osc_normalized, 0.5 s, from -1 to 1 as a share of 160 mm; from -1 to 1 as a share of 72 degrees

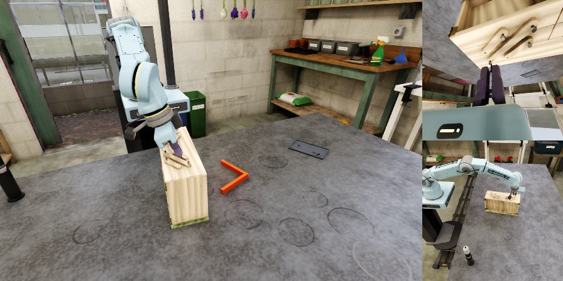R 772 -20 221, 12 32 -94, -97 23 -5, 6. Base. Camera 1272 -139 521, -81 35 -48, 41 91 -2

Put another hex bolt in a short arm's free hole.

[0.026, -0.071, -0.082, 0.053, -0.006, -0.025, 0.99, 0.000, 0.000, 0.000]
